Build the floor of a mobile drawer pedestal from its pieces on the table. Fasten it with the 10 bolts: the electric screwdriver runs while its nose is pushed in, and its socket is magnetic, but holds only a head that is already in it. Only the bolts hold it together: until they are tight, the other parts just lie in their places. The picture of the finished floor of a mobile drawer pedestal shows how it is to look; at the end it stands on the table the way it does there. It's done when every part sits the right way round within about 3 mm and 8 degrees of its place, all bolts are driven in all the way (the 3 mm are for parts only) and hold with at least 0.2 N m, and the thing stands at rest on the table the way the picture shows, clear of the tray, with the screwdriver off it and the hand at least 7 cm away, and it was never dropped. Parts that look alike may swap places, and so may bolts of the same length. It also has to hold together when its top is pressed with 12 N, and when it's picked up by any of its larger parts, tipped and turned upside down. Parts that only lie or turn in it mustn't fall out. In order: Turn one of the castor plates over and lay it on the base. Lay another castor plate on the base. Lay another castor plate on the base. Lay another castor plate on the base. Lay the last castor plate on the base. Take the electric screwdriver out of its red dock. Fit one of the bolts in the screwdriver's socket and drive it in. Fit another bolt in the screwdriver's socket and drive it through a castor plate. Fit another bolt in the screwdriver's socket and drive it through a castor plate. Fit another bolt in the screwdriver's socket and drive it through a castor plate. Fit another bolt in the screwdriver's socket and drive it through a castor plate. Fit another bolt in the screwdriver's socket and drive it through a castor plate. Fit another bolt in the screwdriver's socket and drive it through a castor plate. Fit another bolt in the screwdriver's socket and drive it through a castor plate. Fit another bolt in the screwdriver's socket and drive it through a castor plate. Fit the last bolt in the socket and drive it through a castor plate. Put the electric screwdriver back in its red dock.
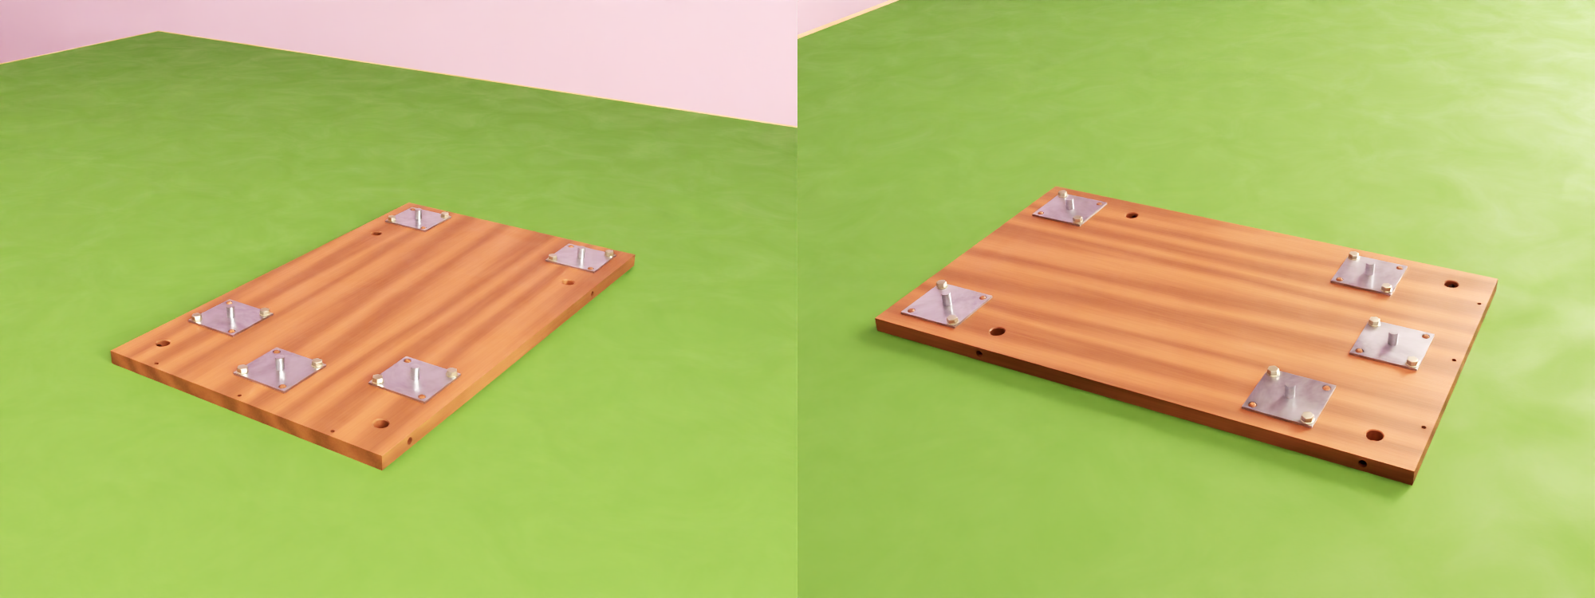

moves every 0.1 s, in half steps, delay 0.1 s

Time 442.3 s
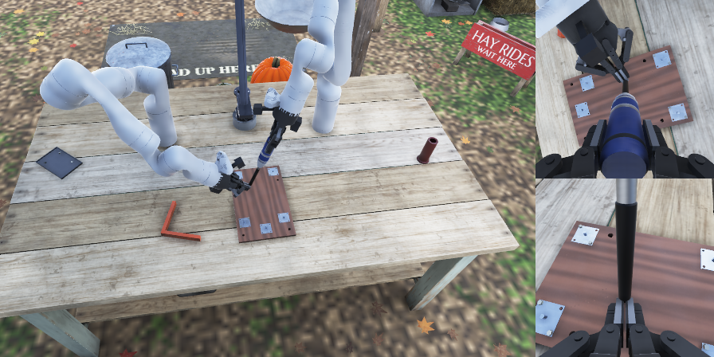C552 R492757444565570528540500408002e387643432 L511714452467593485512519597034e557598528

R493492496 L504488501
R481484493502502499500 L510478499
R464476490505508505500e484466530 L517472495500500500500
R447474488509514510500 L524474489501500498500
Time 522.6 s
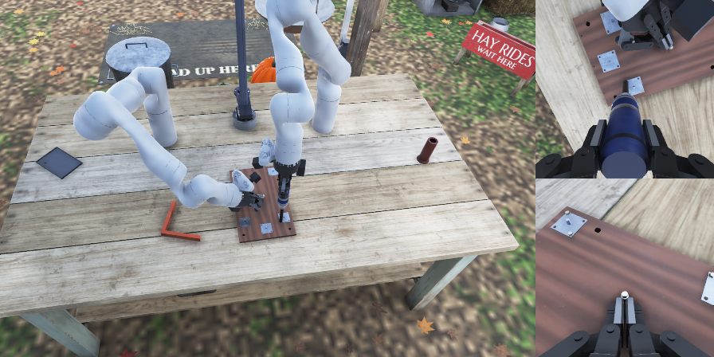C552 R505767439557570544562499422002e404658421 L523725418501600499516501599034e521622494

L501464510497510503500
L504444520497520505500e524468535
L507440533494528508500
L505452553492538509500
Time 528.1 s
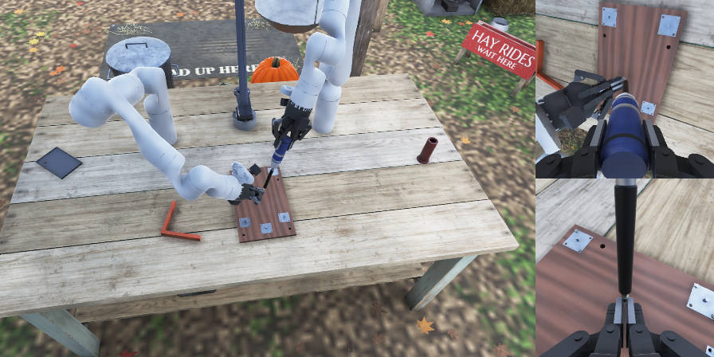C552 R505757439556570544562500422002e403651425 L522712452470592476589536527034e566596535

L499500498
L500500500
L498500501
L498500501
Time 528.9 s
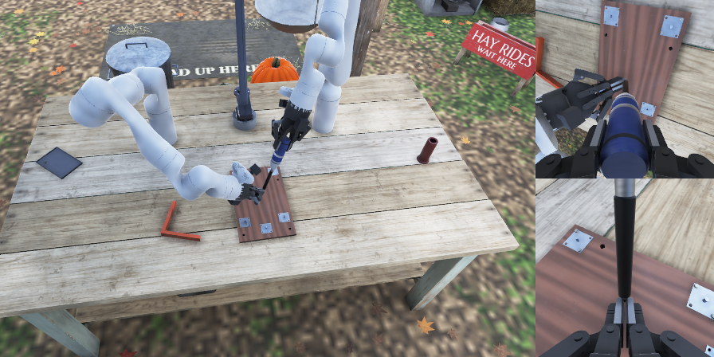C552 R505757439556570544562500422002e403650425 L521713452470592476587537532034e565597534

L498500501515452510500e482500503
L498500501518448512500
L498500499518442513500e471502506
L499500498518444513500e464504506
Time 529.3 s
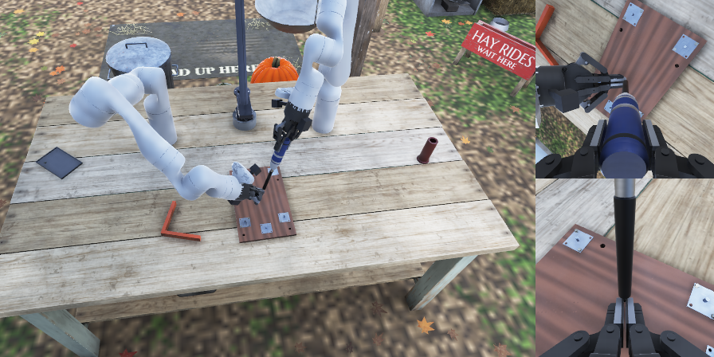C552 R505757439556570544562500422002e403650425 L521713452471592476567538564034e563597535

L499500498516446514500
L498500499516448512500
L499500498516450512500
L500500500516450514500
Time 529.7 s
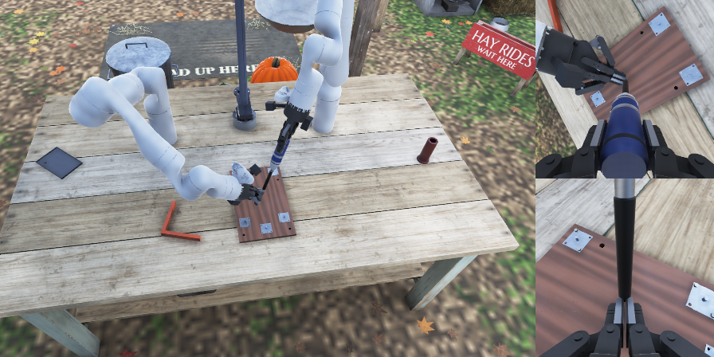C552 R505757439556570544562500422002e403650425 L521713452472593476532533589034e558597536

L500500500516448514500e485502504
L500500500516452512500
L500498500513460509500
L500500500508474506500
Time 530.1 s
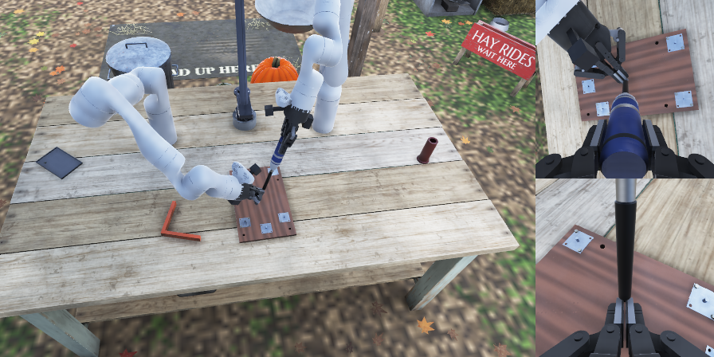C552 R505757439556570544562500422002e403650425 L521714452472593476495523597034e554598536

L500500500500500500500
L500500500493522496500
L499500498489534491500
L499500498490534493500
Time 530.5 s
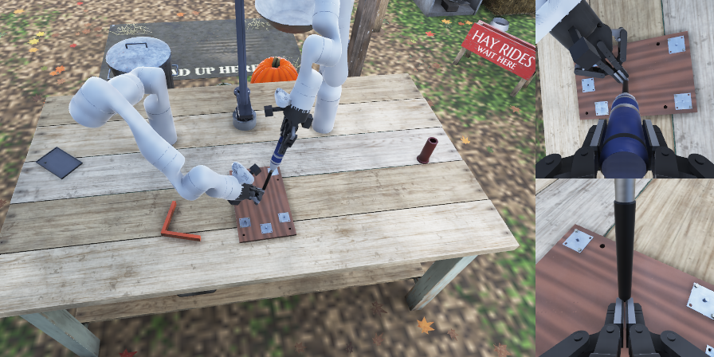C552 R504757439556570544562500422002e403650425 L521714452472593476499524597034e554598536

L500498500493520496500
hold
hold
hold
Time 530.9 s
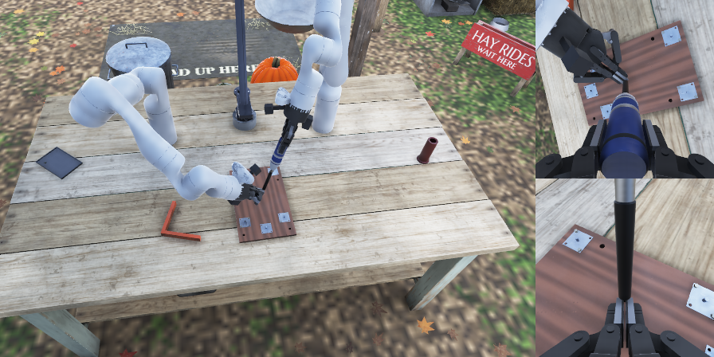C552 R505757439556570544562500422002e403650425 L521714452471593476511528595034e556597536

L499500498500500500500
hold
hold
hold
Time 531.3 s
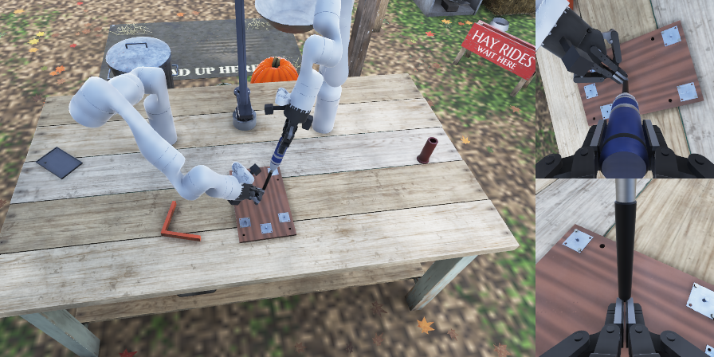C552 R505757439556570544562500422002e403650425 L521714452471593476511528595034e555597536

hold
hold
hold
hold
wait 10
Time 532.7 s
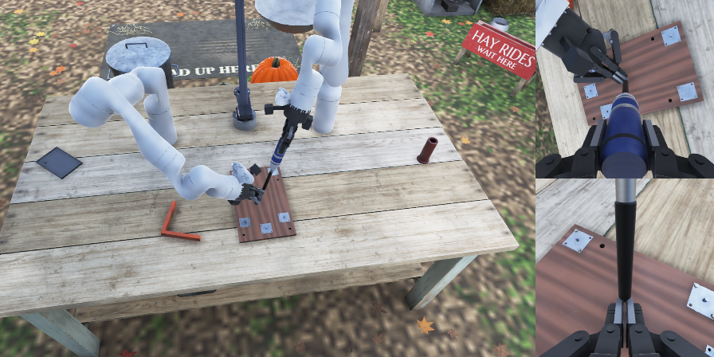C552 R505757439556570544562500422002e403650425 L521714452471593476511528595034e555597536

hold
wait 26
R500498500500500500514
R500500500
R500500500500500500504
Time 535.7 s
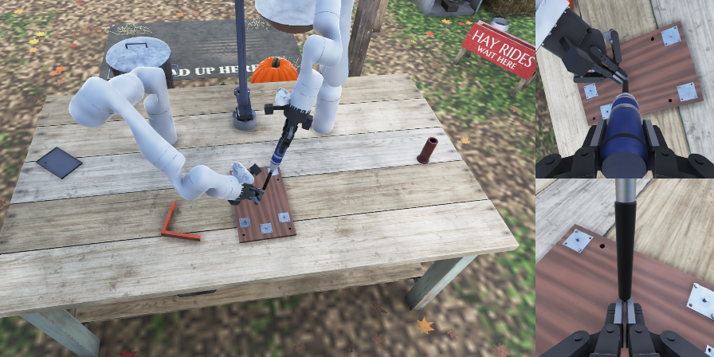C552 R505757439556570544562500422002e403650425 L521714452472593476511528595034e555597536

R497496497 L501494502
R490490493 L505484505
R477480486 L508474500
R462474484 L509472493500500500500
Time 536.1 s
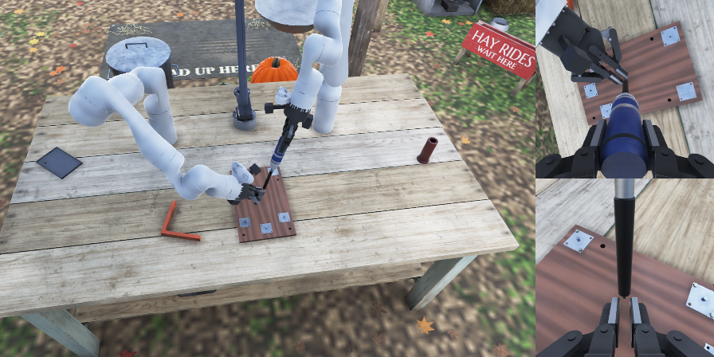C552 R504756438556570544562500422010e402650425 L522713452472593476511528595034e558597536

R441474482499502502500 L507478481503500497500
R421480487 L503488468505500495500
R408488491499502504500 L499496459504500493500
R401496495500502506500 L494500456504500493500
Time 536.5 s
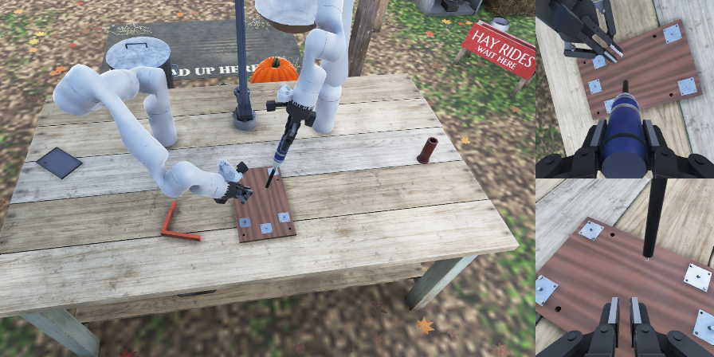C552 R494751435556571543561500421010e393644429 L523709449473594478512526596034e554598535

R398496500500502506500 L491502455506500492500e410528455
R397500503500504508500 L487506454507500490500
R400498506498504509500 L486508452507500488500
R401498503498504509500 L486508452507500490500
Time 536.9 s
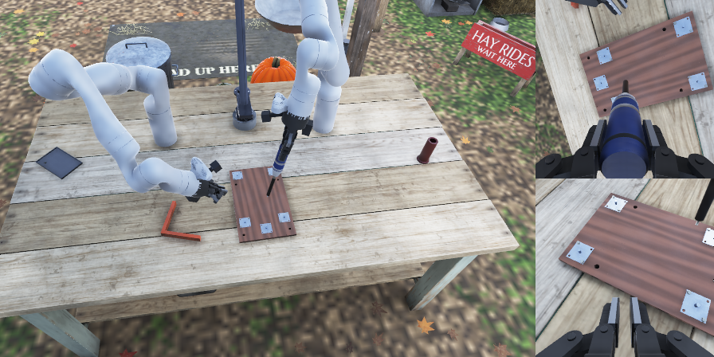C552 R473750434554573541560501420010e379639437 L521709440479596482513521597034e535604526

R400500500497504511500 L486508452507500490500
R399502502498504513500 L485510454509498489500
R399502502497504511500e473470545 L485510454507498490500
R401502501497506511500 L487510454507500490500
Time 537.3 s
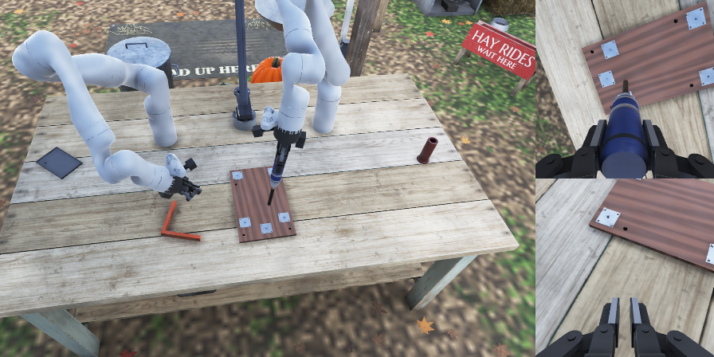C552 R451750435550578538557504418010e370632447 L518711430488599489515513598034e522612513

R402500501498506513500 L489512455507500490500
R401498503498506513500 L488516458507500490500
R400496506496506514500 L489520462504500493500
R399498510496506516500 L491522469505500495500
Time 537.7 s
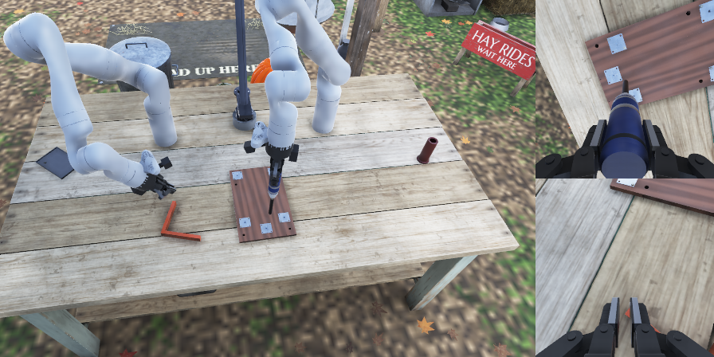C552 R427750436544583533552507415010e364626457 L515714419498600496515504599034e514622500

R402498514496508516500 L493524481503500497500
R401496516496508514500 L495520491501500498500
R401496516494508514500 L497510497
R401498516494508514500 L500502500
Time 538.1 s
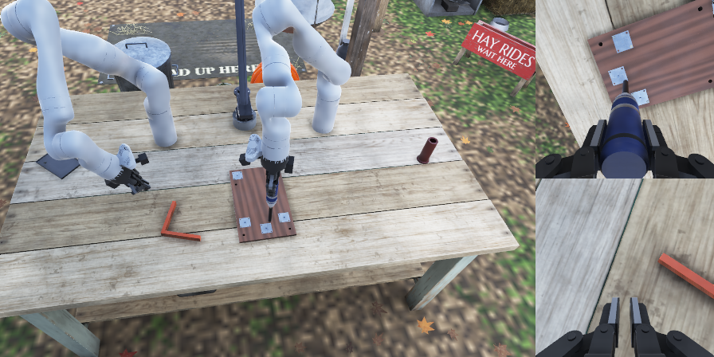C552 R405749439537589528546509412010e361620469 L513719415501600499515501599034e512628494

R401500518496508514500 L500498500500500500500
R402498520496508514500
R402498522494508514500
R403500526494508514500 L500498500
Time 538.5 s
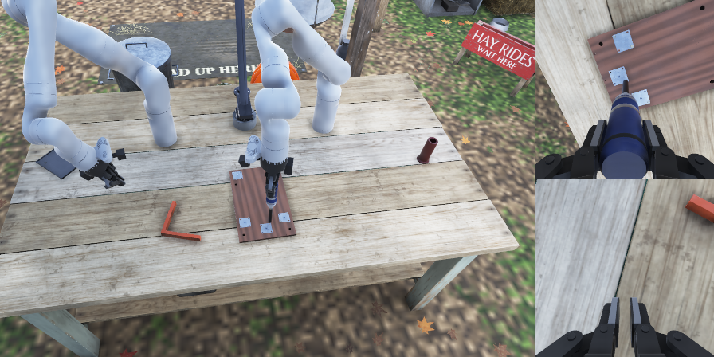C552 R384749442529593522539509408010e359616479 L513720415501600499515501599034e511628494

R402502530494508514500
R402502534494510514500
R403504538493508512500
R407504539493508512500
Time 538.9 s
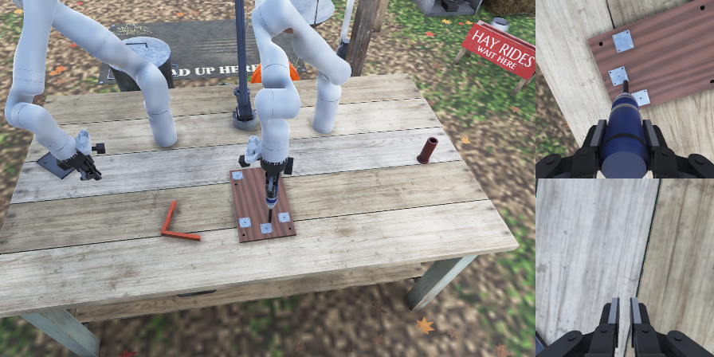C552 R365749448522596517533509406010e357613489 L513720415501600499515501599034e511628494

R410504542493508512500
R411504546493508512500
R412506550495508510500
R413506552495508510500
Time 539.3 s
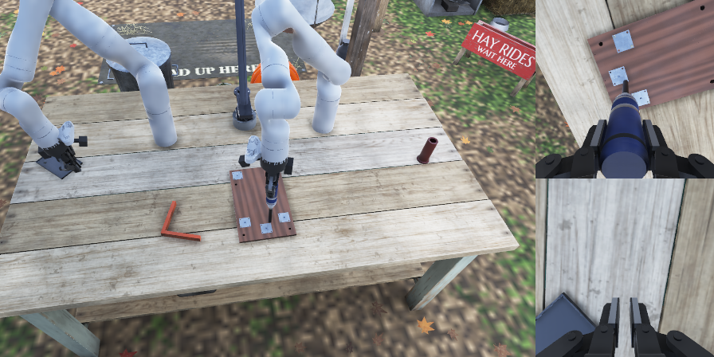C552 R343750458514599510526506404010e355612498 L513720415501600499515501599034e511628494

R410508551495506510500
R410508549495506510500
R412510548494506508500
R416512547496506507500
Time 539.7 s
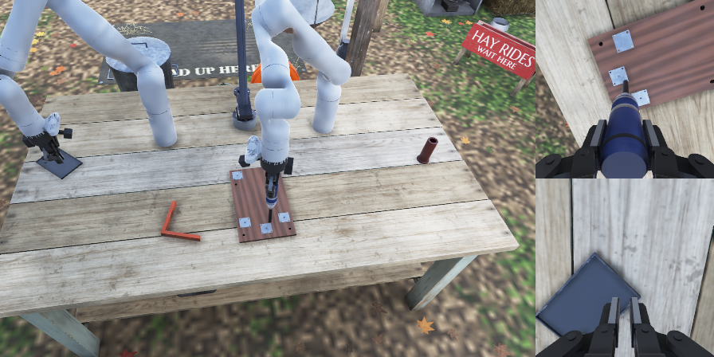C552 R324752469507600505521503402010e352613507 L513720415501600499515501599034e511628494

R422516539496506507500
R433520534495504505500
R452528528497504505500
R470532517
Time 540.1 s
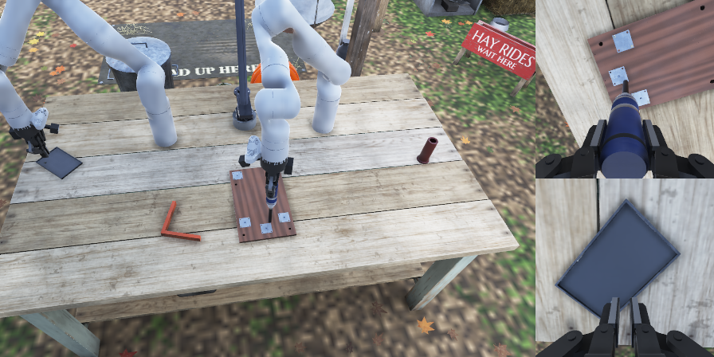C552 R307755478503600501517501401010e345617513 L513720415501600499515501599034e511628494

R487532506499502502500
R494526502499502502500
R499516498
hold
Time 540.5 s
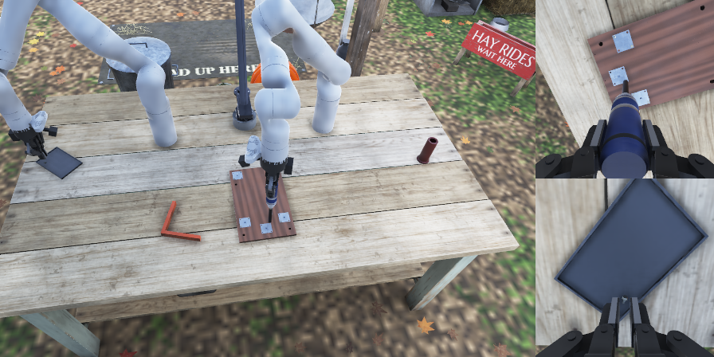C552 R303761481502600500515500401010e340621514 L513720415501600499515501599034e511628494

hold
hold
hold
hold
hold
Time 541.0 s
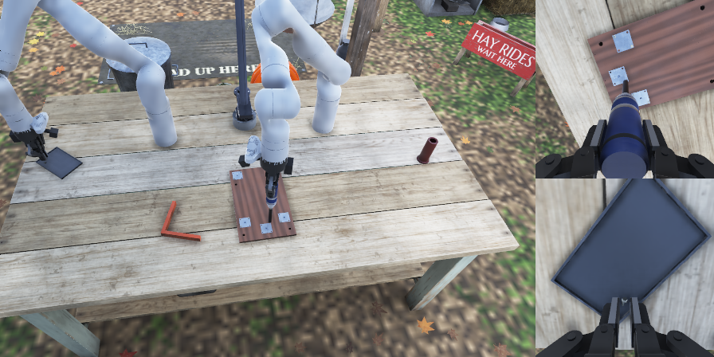C552 R303762480501600500515500401010e340621514 L513720415501600499515501599034e511628494

hold
hold
hold
hold
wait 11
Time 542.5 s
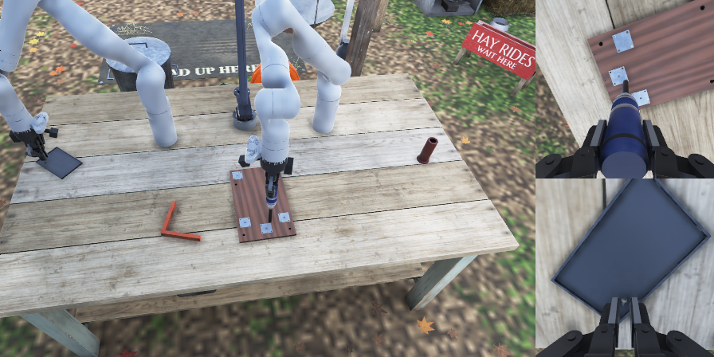C552 R303762480501600500515500401010e340621514 L513720415501600499515501599034e511628494

hold
hold
hold
hold
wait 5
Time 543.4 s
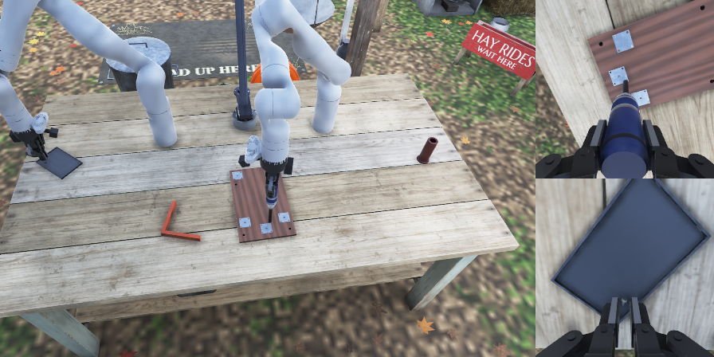C552 R303762480501600500515500401010e340621514 L513720415501600499515501599034e511628494

hold
R500504500
R498510501
R498514501
R498514501500498500500
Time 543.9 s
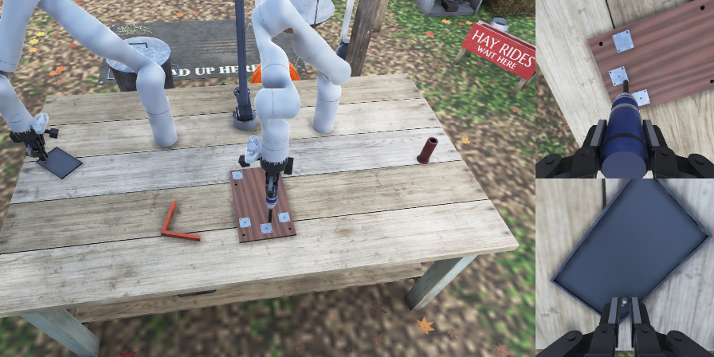C552 R303763480501600500515500401010e339622513 L513720415501600499515501599034e511628494

R498514501
R500514500
R502512499
R502510499
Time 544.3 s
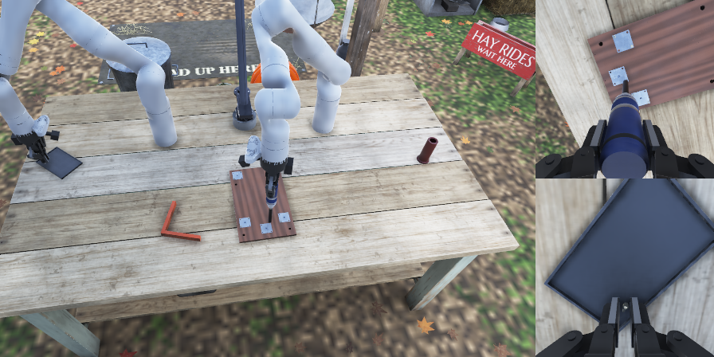C552 R302766481501600500516500401010e337623513 L513720415501600499515501599034e511628494

R500508500
R498506499
R498506501
R500506500
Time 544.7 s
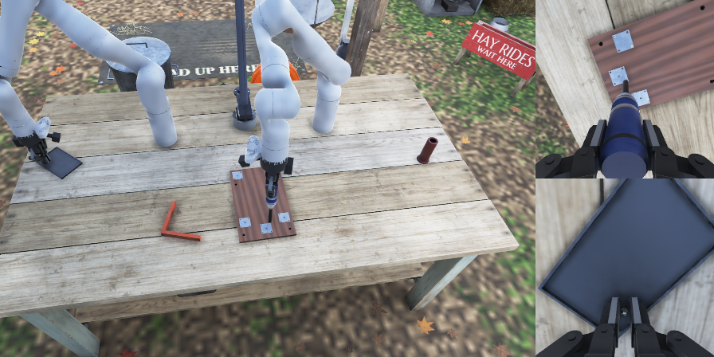C552 R302768480501600500516500401010e336624512 L513720415501600499515501599034e511628494

hold
R500506500
R500504500500500500497
hold
hold
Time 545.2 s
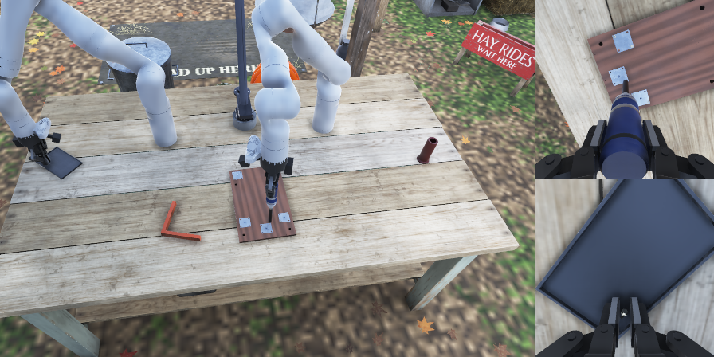C552 R302769480501600500516500401010e336625512 L513720415501600499515501599034e511628494

R499504504
hold
hold
hold
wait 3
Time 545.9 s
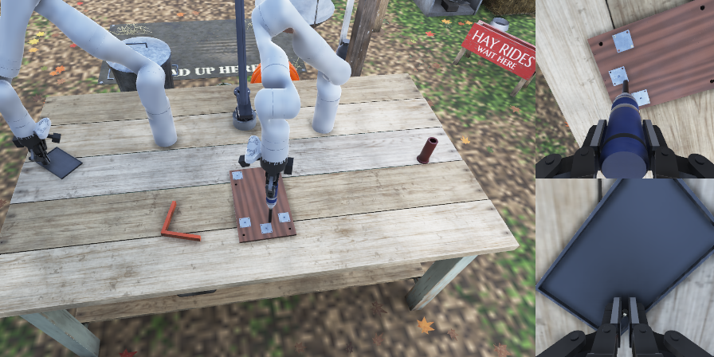C552 R302768480501600500516500401006e336625512 L513720415501600499515501599034e511628494

hold
hold
hold
hold
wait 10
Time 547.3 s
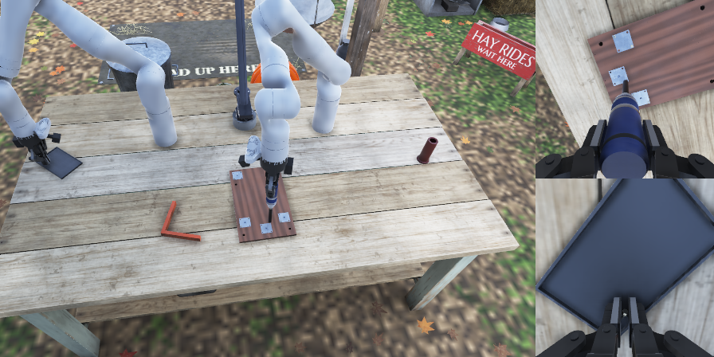C552 R302768480501600500516500401006e336625512 L513720415501600499515501599034e511628494

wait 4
R502500508
R506494513
R508496514
R507500509500500500504
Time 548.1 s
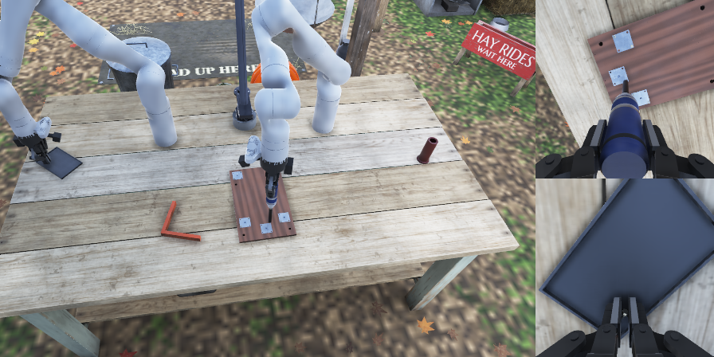C552 R302768481501600500516500401006e337624513 L513720415501600499515501599034e511628494

R505506505
hold
R500500500
hold
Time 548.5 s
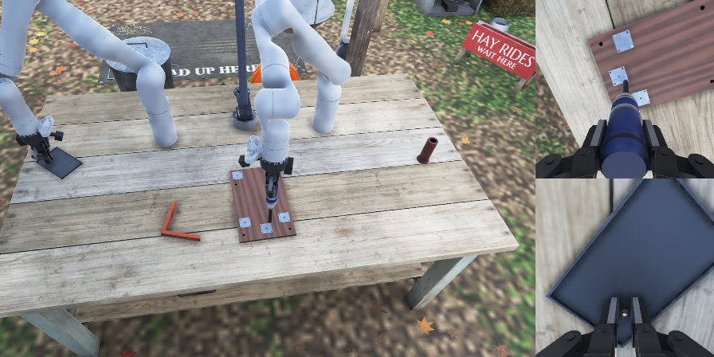C552 R304769483501600500516500401010e337624514 L513720415501600499515501599034e511628494

R500490500499506504500
R501482502500514508500
R492480502501524512500
R482486501500530515503
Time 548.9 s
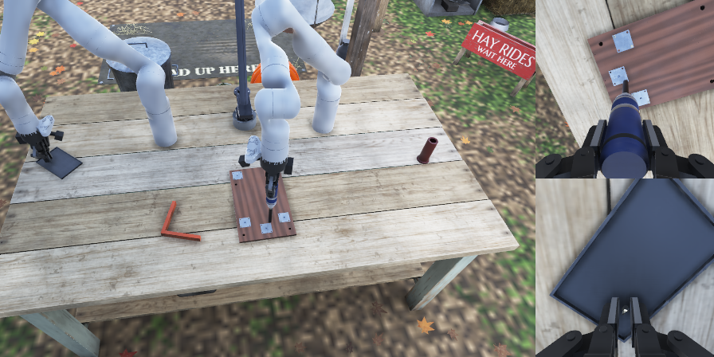C552 R304767483498600500511500401010e340622512 L513720415501600499515501599034e511628494

R477492500500528515503
R484498501499524513503
R489500499498514509495
hold
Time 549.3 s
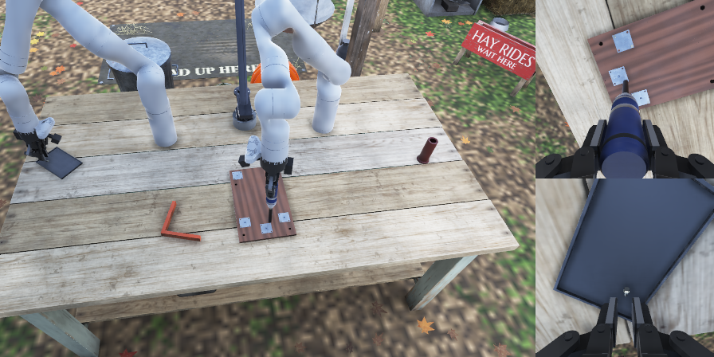C552 R300765483489599501491500400013e344618506 L513720415501600499515501599034e511628494

hold
R502500499
hold
hold
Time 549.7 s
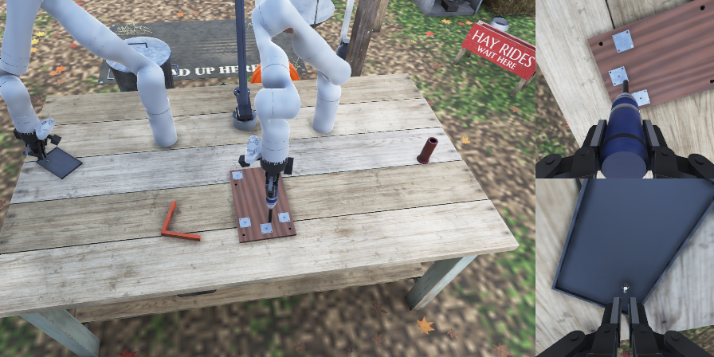C552 R299765483487599501489500401007e345618505 L513720415501600499515501599034e511628494

hold
hold
hold
hold
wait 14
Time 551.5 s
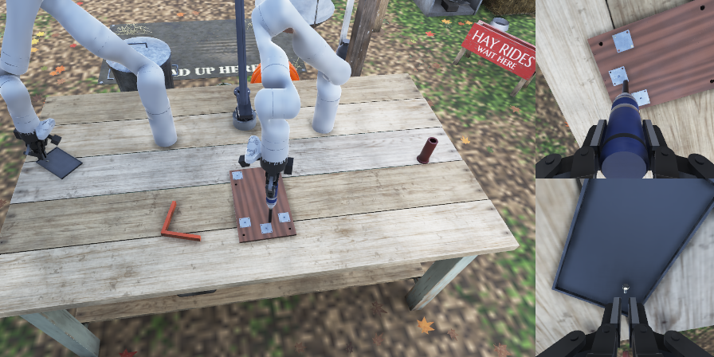C552 R299765483487599501489500401007e345618505 L513720415501600499515501599034e511628494

hold
hold
hold
hold
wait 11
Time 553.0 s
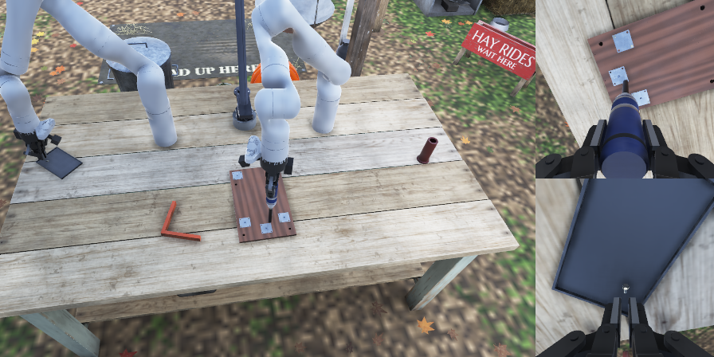C552 R299765483487599501489500401007e345618505 L513720415501600499515501599034e511628494

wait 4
R500502500500502500500 L500500500
R500506500 L501502502
R500510500502504499500 L499504502
R498510501 L499506502
R498510499500504500500 L501504502
